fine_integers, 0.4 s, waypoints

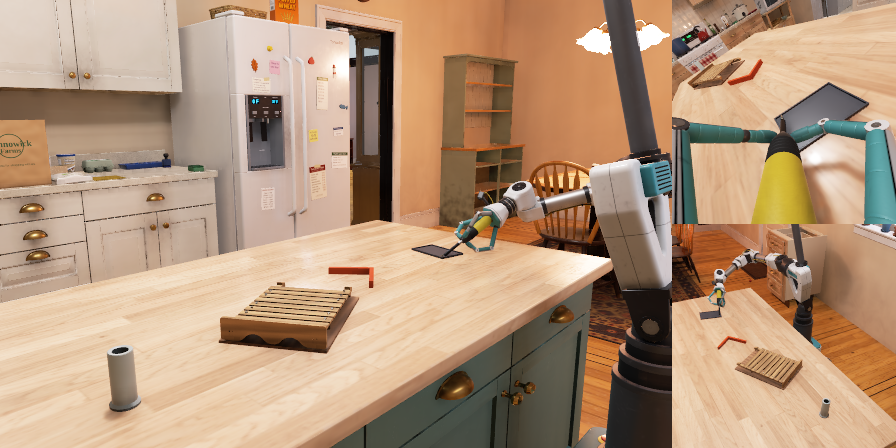R 630 -192 39, 34 80 -50, 34 -60 -72, 19, tips 0 -16 166, 14 8 166, -14 9 165. Base. Camera -256 1259 446, 69 -69 -20, -71 -71 -1
62951,-19160,3889,-21414,-1918,-5852,1926,0,-1587,16560,1359,822,16558,-1396,851,16546,0,0,0

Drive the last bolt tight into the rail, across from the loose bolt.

63218,-18359,3906,-21475,-1921,-5841,477,0,329,15263,-1243,-534,14559,1114,-712,14351,-7,9,1
